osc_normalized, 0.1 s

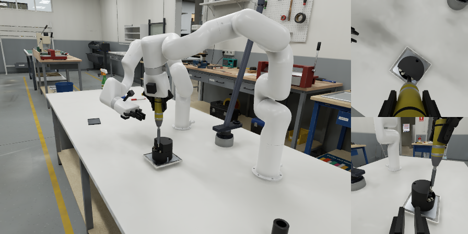R 417 -191 928, -37 91 -21, 93 38 1, 14. L 425 21 1037, -22 -15 -96, -59 81 1, 37. Camera 909 894 1305, -52 -80 -30, -84 54 3

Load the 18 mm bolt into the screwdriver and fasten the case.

[0.000, 0.000, 0.000, 0.000, 0.000, 0.000, 0.69, 0.002, 0.001, -0.015, 0.000, 0.000, 0.000, 0.99]
